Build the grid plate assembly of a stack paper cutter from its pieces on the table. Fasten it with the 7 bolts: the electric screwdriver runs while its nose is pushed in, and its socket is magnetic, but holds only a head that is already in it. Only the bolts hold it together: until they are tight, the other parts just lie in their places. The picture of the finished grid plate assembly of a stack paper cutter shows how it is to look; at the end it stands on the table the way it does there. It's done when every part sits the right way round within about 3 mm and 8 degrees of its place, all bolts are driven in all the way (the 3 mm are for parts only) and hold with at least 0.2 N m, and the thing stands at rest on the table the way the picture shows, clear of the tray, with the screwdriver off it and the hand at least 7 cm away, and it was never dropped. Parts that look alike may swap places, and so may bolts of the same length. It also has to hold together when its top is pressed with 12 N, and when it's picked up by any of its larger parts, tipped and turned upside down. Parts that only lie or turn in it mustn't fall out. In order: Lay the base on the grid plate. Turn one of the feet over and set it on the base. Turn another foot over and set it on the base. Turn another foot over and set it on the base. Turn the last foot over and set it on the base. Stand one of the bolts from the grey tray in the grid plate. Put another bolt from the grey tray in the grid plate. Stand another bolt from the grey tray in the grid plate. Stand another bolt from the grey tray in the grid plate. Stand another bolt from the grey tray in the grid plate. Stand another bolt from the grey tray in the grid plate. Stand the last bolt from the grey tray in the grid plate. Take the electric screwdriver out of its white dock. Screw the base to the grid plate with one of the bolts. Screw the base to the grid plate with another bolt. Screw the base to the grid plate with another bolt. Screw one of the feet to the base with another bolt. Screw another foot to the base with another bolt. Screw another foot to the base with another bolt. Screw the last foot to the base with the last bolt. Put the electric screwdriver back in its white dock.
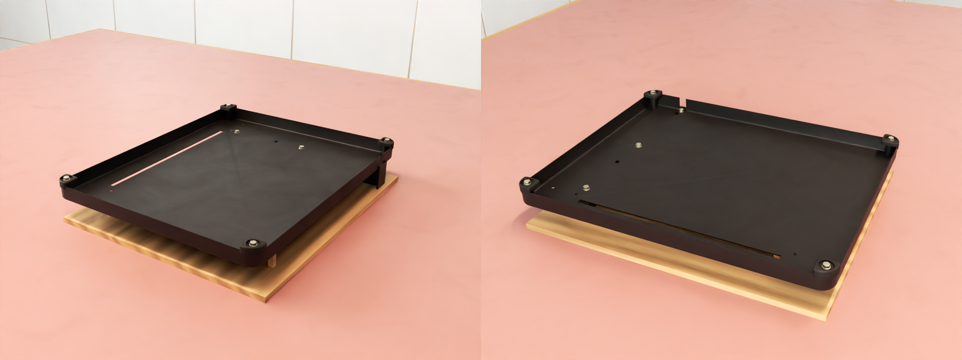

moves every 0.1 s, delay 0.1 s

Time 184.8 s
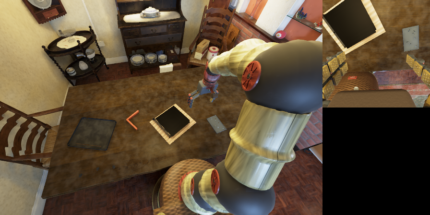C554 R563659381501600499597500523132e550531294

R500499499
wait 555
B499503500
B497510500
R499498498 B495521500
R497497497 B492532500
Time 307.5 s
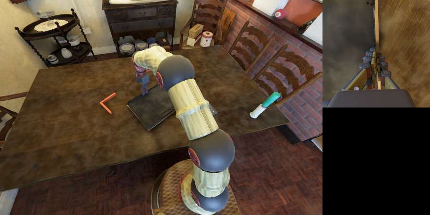C554 R470675417500600501435499576000e513560331

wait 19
R501502499
R501502500
hold
R501503500
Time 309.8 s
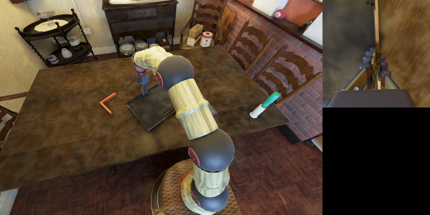C554 R470675417500600501435499576000e513561332

hold
R501503499
hold
R502503499
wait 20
R502503499501500501514
R502501499501500501508
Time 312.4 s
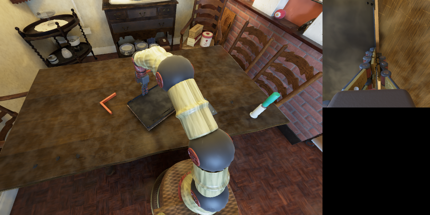C554 R470675417500600501435499576000e513561332

R502500499
hold
hold
hold
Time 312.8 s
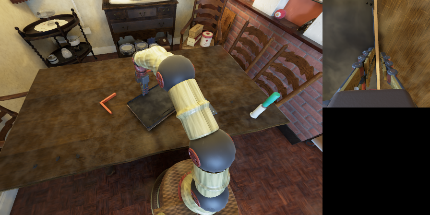C554 R470675417499600502435498576019e513560331

hold
hold
hold
hold
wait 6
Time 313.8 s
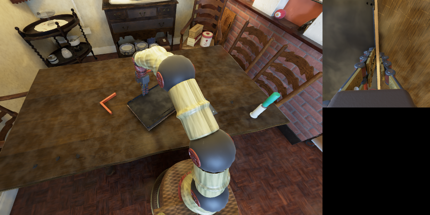C554 R470675417499600502435498576013e513560331

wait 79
R502496498
R502489498
R503478499
R503467500
R503468500
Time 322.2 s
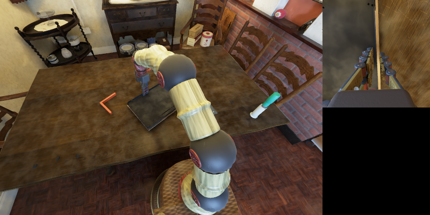C554 R470671417499600502435498576014e514558329

R501476500
R500487500
hold
hold
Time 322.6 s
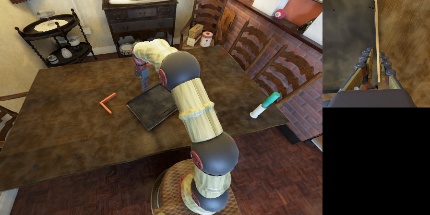C554 R470662417499600502435498576014e515555327

hold
hold
B500502500
B500509500
B500520500
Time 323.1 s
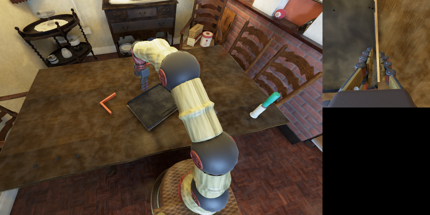C554 R470661417499600502435498576014e515555327

B500531500
B500542501
B499551501
B499559501
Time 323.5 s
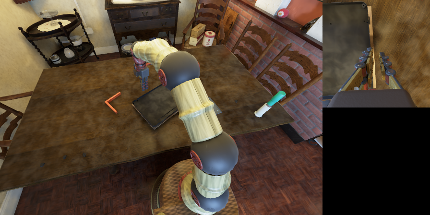C554 R470661417499600502435498576014e514555327

B500565500
B500570501
B499571501
B499571501
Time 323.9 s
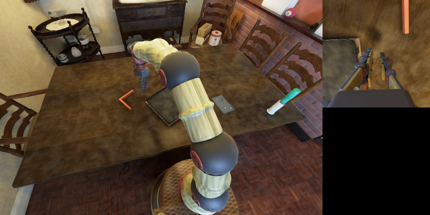C554 R470661417499600502435498576014e515555327

B500569501
B500565501
B499559501
B499551500
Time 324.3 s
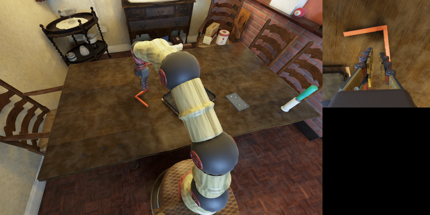C554 R471661417499600502435498576014e516555327

B500541500
B500531501
B500520501
hold
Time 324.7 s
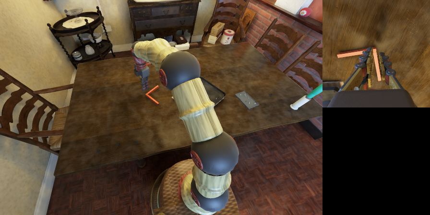C554 R471661418499600502435498576014e516555328

hold
R502498499
hold
hold
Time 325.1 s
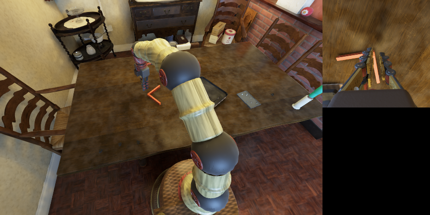C554 R471661417499600502435498576014e516555327

hold
hold
hold
hold
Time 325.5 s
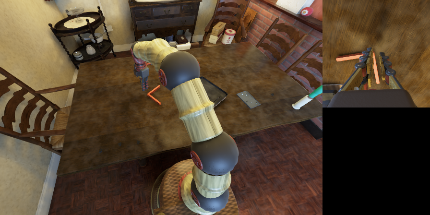C554 R470661417499600502435498576014e515555327

hold
hold
R501497498
R500494496500501500500
R496491491500504500519
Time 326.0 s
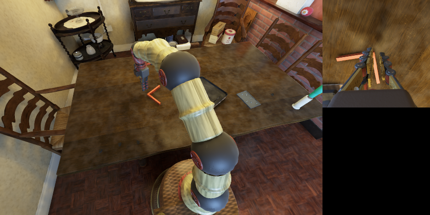C554 R470661417499600502435498576014e515555327

R490489480500508500500
R484491469500512500500
R478495459500516500500
R475498453499518500500
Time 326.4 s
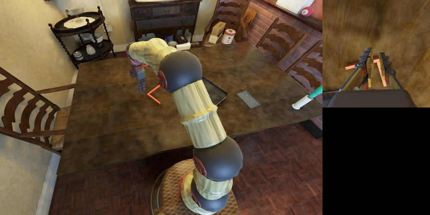C554 R465658408500600502446498584014e515551322

R473501449499519500500
R472500449499519501500
R472498449499519501500
R473496450499518500500
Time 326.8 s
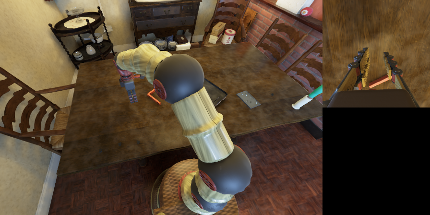C554 R454659388500600502470498595033e513546311

R472495451499518500500
R472496452499517501500
R474498451499517501500
R475499450498517500500
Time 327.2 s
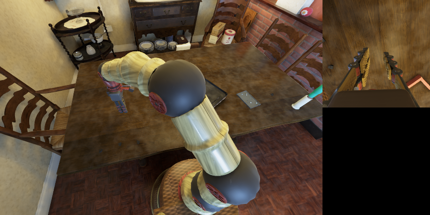C554 R442658369500600502495498600033e511543301

R473499448498517500500
R471500449499517500500
R471500450499517501500
R472501451499517501500
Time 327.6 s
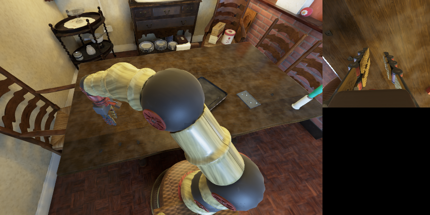C554 R431658348501600502519498598033e508541293

R472502452499516501500
R473505452499516500500
R475511454499515500500
R479520458499514501500
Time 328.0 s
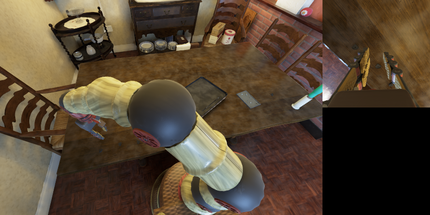C554 R420660329501600501541498591033e504541287

R484530466499511501500
R489532475499508501500
R493527485499505500500
R496517493499503501500
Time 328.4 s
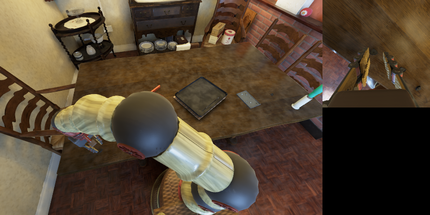C553 R414672316501600501554499584033e497545284

R499507498
hold
R502498499
hold
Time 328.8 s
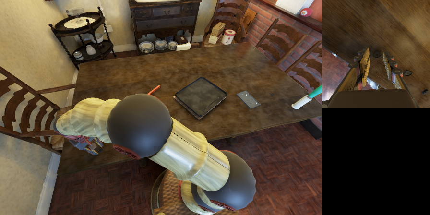C554 R413676315501600500556500583033e495547284

hold
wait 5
R501500500
R502504500500499500500
R503509500500498500500
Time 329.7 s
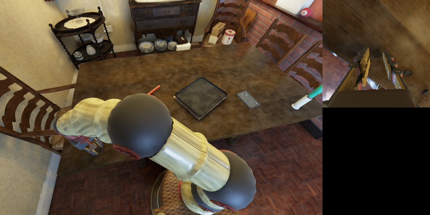C554 R413676315501600500556500583033e495547284

R503511500500498500500
R502511500
R501508499
R501505499
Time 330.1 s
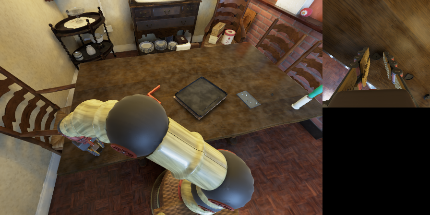C554 R414681316501600500554500584033e493549285

hold
hold
hold
hold
hold
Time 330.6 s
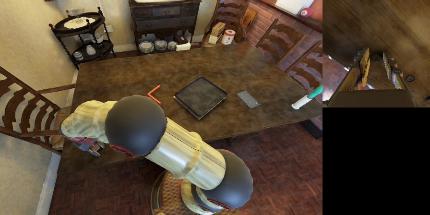C553 R413682316501600500554500584033e492549285

hold
hold
R501500499500499500490
R501500499500499500490
R501500499501500500486
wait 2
